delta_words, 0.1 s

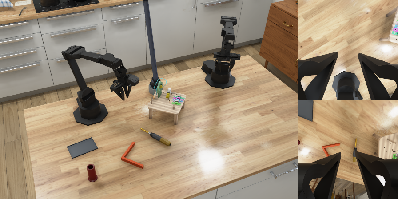R -141 1049 1327, 17 98 -11, 57 0 82, 30. L 431 1043 1561, -4 98 -21, -98 0 20, 42. Camera 1310, -1 63 78, 100 1 0

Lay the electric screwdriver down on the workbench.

R left 3 up 3 away 1 L tipaway 0 close 1
